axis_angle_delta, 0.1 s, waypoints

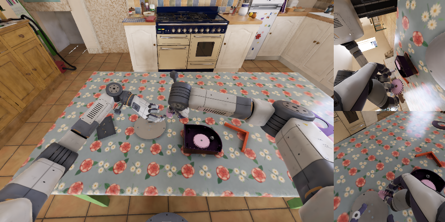R 563 -20 917, 29 54 -79, 38 -82 -42, 1, tips 16 40 123, 24 57 125, 7 57 125, -10 43 56, -22 42 51. L 557 36 921, 37 -83 -42, 92 40 2, 62, tips 15 -8 124, 23 -85 125, 6 -85 125, -10 -40 66, -21 -39 59. Base. Camera 130 0 1381, 69 0 -73, 0 -100 0

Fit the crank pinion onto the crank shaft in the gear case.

right position: 0.0 0.0 0.0; gripper: 0.0; thumb: 0.1 1.2 -0.5; index: -0.1 -0.5 -0.3; middle: -0.1 -0.8 -0.4; ring: 0.0 0.0 0.0; little: 0.1 -0.2 0.1
left position: 0.1 -1.5 -0.6; gripper: 6.2; thumb: 0.0 0.0 0.0; index: 0.0 0.0 0.0; middle: 0.0 0.0 0.0; ring: 0.0 0.0 0.0; little: 0.0 0.0 0.0
base: 0.0 0.1 0.0
